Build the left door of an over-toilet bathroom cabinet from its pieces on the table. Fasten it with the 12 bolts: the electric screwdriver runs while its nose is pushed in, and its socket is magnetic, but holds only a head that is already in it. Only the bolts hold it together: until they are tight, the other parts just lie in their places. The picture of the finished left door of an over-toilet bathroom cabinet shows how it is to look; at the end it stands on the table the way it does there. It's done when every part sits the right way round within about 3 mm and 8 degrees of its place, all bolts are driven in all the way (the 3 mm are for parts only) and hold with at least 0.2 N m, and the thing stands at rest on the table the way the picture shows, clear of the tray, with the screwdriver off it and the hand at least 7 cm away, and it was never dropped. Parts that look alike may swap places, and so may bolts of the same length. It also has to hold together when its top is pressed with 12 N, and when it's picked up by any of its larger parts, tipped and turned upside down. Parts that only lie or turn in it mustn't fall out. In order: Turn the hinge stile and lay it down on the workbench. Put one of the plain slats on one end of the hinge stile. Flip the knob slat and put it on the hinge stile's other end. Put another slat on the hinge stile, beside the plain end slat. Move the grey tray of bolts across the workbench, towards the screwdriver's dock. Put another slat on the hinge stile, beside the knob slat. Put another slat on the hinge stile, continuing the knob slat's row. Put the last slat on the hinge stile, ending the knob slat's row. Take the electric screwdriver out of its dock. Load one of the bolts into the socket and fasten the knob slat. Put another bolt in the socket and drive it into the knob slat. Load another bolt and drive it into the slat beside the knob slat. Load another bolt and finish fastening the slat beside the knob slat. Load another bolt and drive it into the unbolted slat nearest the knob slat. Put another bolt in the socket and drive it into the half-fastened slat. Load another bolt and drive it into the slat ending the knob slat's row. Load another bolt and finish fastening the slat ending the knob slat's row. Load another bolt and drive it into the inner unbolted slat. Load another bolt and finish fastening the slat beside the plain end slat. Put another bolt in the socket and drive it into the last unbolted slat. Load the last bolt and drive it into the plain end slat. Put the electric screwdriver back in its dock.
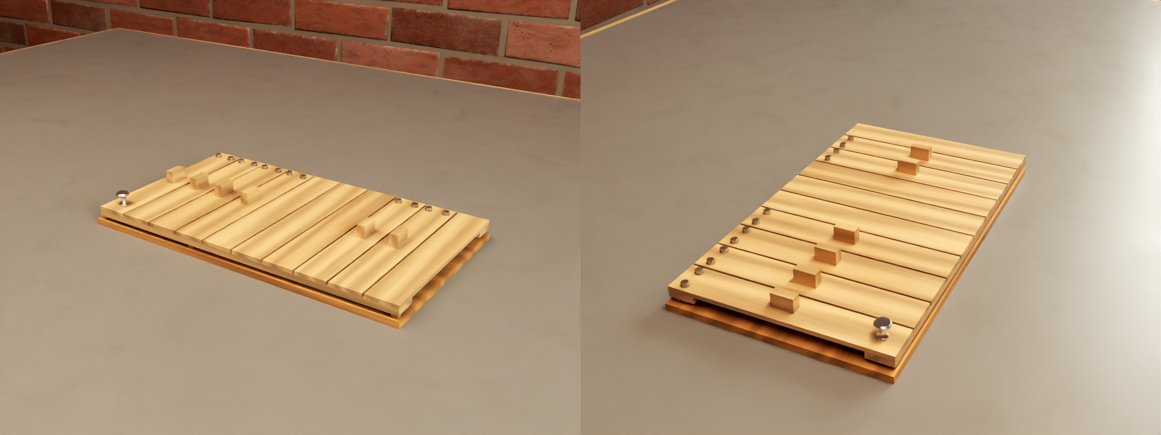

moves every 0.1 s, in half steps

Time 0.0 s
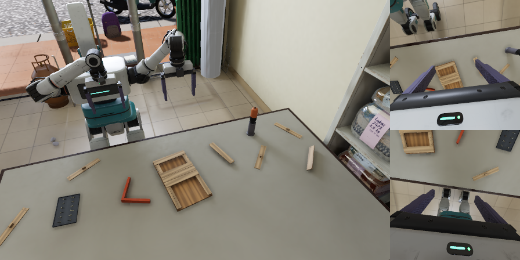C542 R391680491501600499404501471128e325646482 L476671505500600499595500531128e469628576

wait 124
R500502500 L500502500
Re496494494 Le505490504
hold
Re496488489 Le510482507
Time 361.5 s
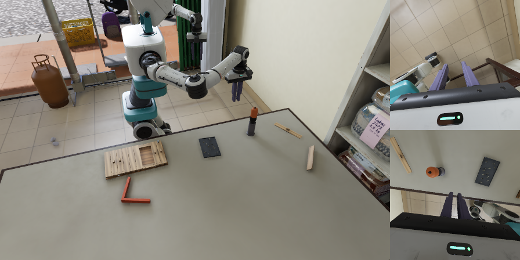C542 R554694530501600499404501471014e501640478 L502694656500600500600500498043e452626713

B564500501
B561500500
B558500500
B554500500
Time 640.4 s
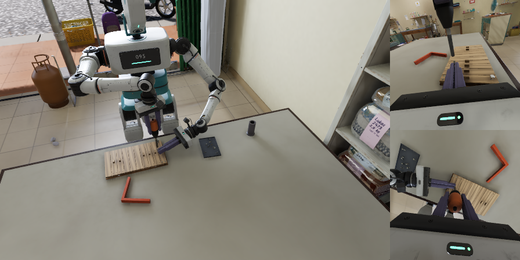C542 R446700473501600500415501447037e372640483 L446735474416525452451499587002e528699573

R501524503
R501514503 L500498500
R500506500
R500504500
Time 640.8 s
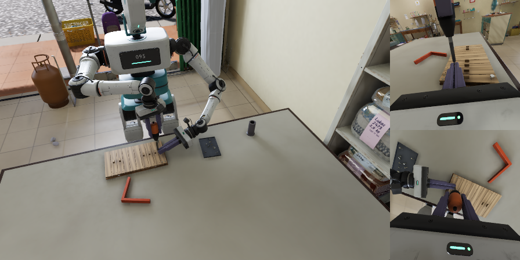C542 R446704473501600500415501447037e372642483 L446736474416526452451499587002e528699573

hold
hold
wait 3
R500502500
R496500499
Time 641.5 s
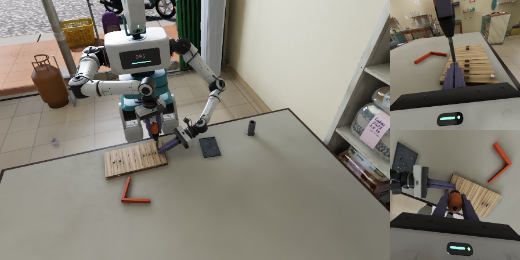C542 R446704473501600500415501447037e372642483 L446736473416526452451499587002e528699573

hold
R499502497
R503502499499506502500
R504502501499520502500 L501498503499500502500
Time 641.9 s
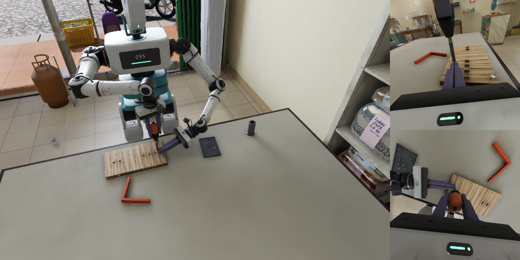C542 R446704473501600500413500450037e372642483 L446735473416526452451499587002e528699573

R501500503500530500500
R499500502500534500500
R497502501500534500500
R497500501500534500500
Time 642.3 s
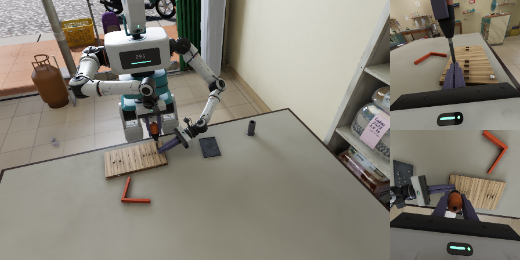C542 R446704473500600500403500474037e372642483 L446735474416525453451499587002e528699574

R496500500500534500500
R496498499500534500500
R499500497500534500500
R501498498499534502500
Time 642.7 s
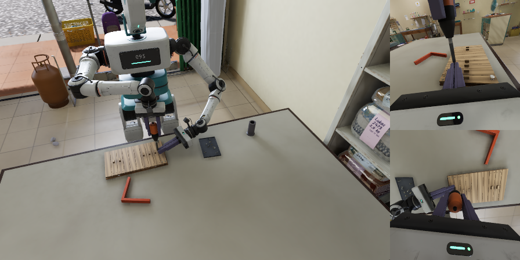C542 R445704473501600500400501500037e371642483 L446735474416525452451499587001e528699573

R501498498499534502500
R502498501499534502500
R502500501500534500500
R501500503500534500500
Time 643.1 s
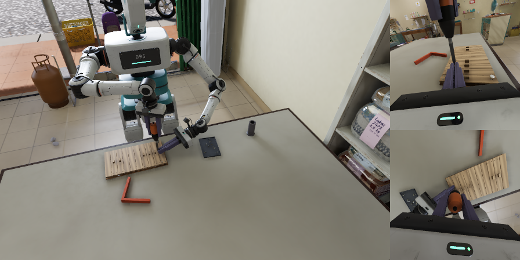C542 R446704473500600500404500526037e372642483 L446735474416525452451499587001e528699574

R499500502500534500500
R497498501500534500500
R497498501500534500500
R498498499500534500500
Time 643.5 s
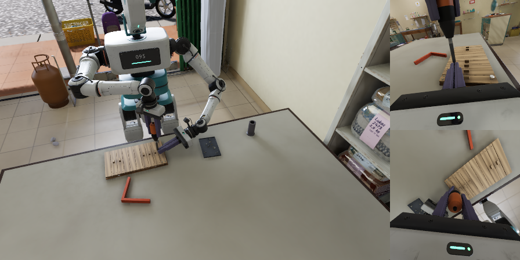C542 R445704473500600499414500551037e371642483 L446735474416525452451499587002e528699574

R500498500500528500500
R500498500500514500500
hold
hold
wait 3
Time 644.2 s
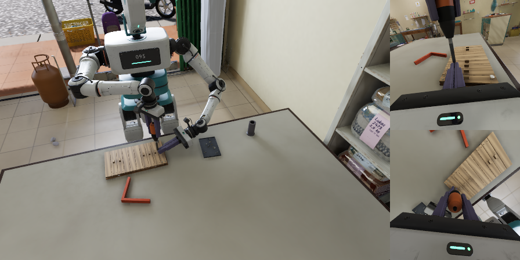C542 R445704473500600499419501559037e371642483 L446735474416525452451499587001e528699574

R500498500500484500500
R500496500500466500500
R500496500500452500500
R500498500499442502500 L500500500
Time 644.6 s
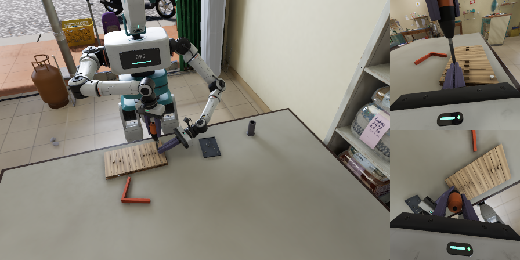C542 R445704473501600499406501533037e371642483 L446735474416525452451499587002e528699574

R500498500499438502500
R500498500500440500500
R500496500500460500500
hold
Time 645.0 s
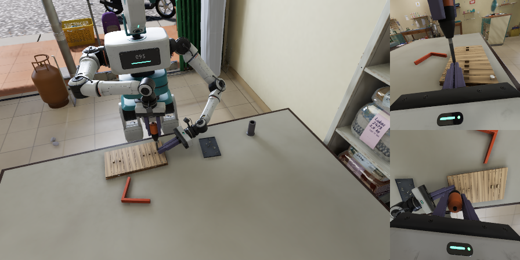C542 R446704473501600499400501498037e371642483 L446735474416525452451499587002e528699574

hold
R500498500500498500500
hold
hold
L500500500
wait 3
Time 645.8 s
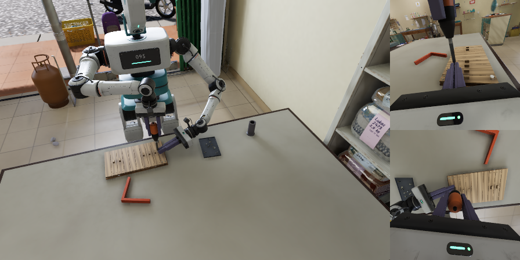C542 R446704473501600499400501497037e371642483 L446735474416525452451499587002e528699574

hold
hold
hold
L500500500500500500515
L500500500500500500508
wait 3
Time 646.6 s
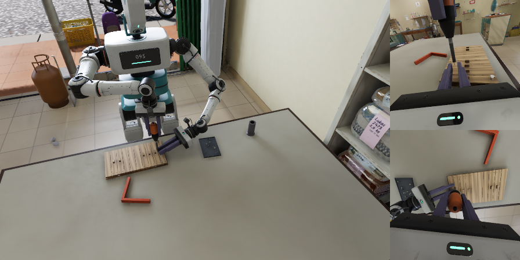C542 R446704473501600499400500497037e371642483 L446735474416525452451499587015e528699574

hold
hold
L503498503
L510498506502500501500
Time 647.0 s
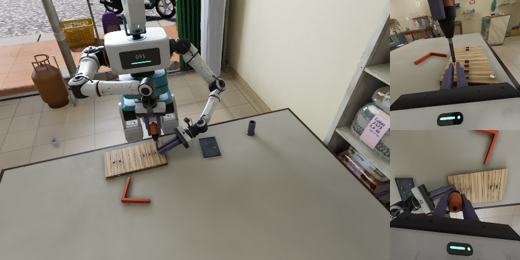C542 R446704473501600499400500497037e371642483 L447735474416525452451499587009e528699574

R501498498500498500500 L521498513508498501500
R503500493500494500500 L529498518517496500500
R506508481500484500500 L539498522533492503500
R506516468500476500500 L547500527549486507500
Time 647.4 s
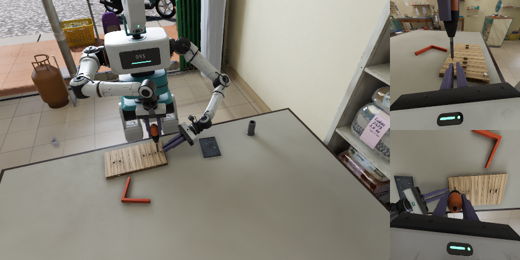C542 R447705469501600500401500489037e373643483 L454734478418533454446482582009e534694576

R509524462500472500500 L554500532564478508500
R508528464500472500500 L558500534574472508500
R506524474498480499500 L558500532579468508500
R501516486498490499500 L558500532577464507500
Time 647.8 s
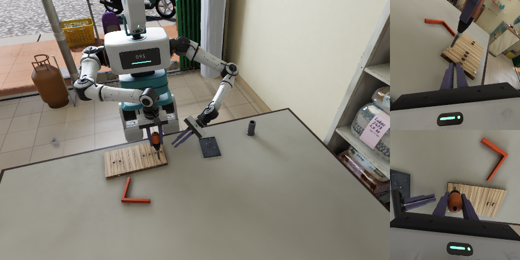C542 R448711463501600500404501472037e376645484 L467734485425552459434441546009e545677577

R500508496 L557498529576458504500
L555500529575454502500
R500500500 L556502527571450500500
L556502527569446500500
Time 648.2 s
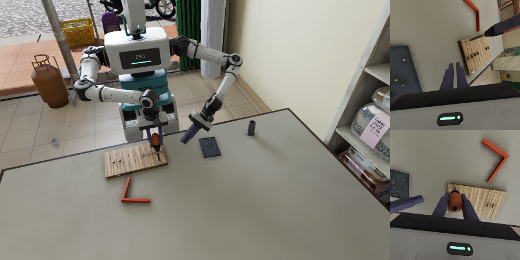C542 R448712462501600500404501471037e376646484 L479735491437571468429431484009e550664578

L554500526565442498500
L555500524562440495500
L556502522559438493500
L556502520557434493500e503474488
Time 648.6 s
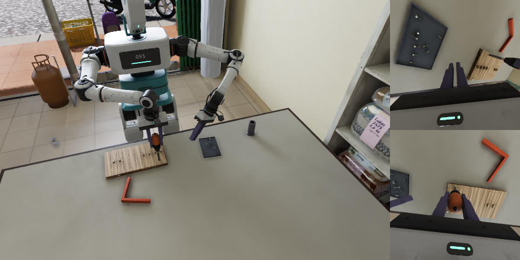C542 R448712462501600500404501471037e376646484 L492735496453586479449454427009e552658577

L558504521552430488500
L557504519549430485500
L555508520543432485500
L553510517536436484500
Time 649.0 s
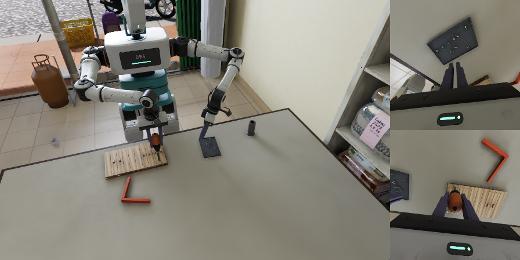C542 R448712462501600500404501471037e376646484 L504736501470595491493488401009e552654575

L548514515527448485500
L540518514520464488500
L530518512511480494500
L518516509505492498500
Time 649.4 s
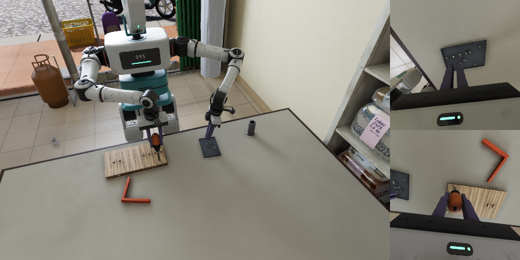C542 R448712462501600500404501471037e376646484 L512740503478598497516501401009e551654573

L509512506
L502506501
L500502500
hold
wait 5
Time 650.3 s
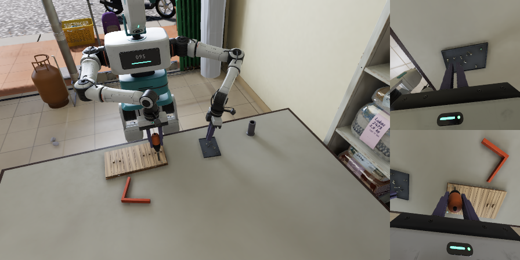C542 R448712462501600500404501471037e376646484 L513741504479598497516501401009e551654573

hold
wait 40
R500500500 L500504500500498506500
R501502498 L499508502497498514500
R500506500 L497512501495498524500
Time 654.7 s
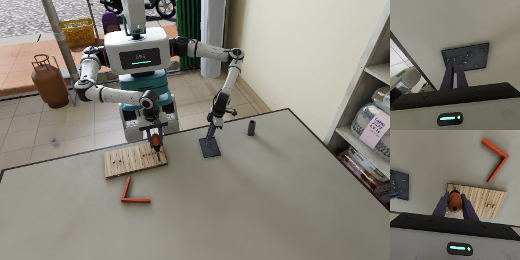C542 R448713462501600500404501471037e376646484 L513742504474596496517501401009e552655575

R500506500 L498516499495500528500
R498506499 L500518500496500520500
R498504499 L502516501498498510500
R500504500 L500512500
